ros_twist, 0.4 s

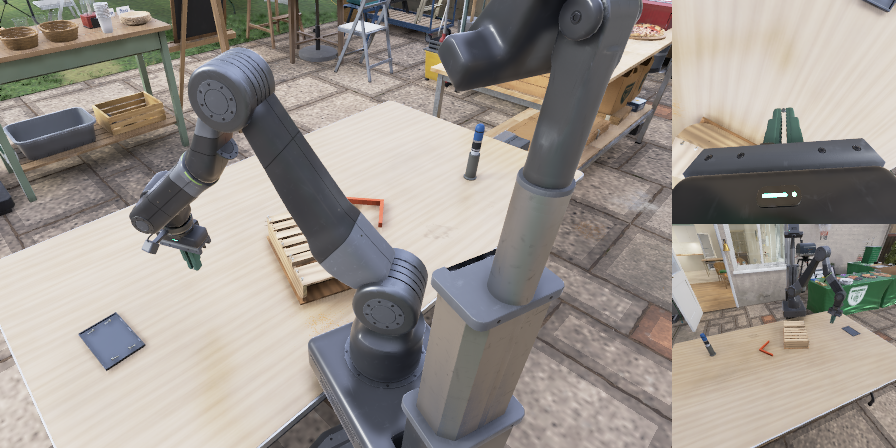R 476 289 897, 7 -10 -99, 73 68 -1, 6. Base. Camera -409 348 1645, 71 -36 -61, -45 -89 0

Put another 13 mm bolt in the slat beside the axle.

twist: {linear: {x: 0.052, y: -0.204, z: 0.023}, angular: {x: 0.37, y: 0.37, z: 0.29}}
gripper: {position: 0.000}
cmd_vel: {linear: {x: 0.000, y: 0.000}, angular: {z: 0.000}}
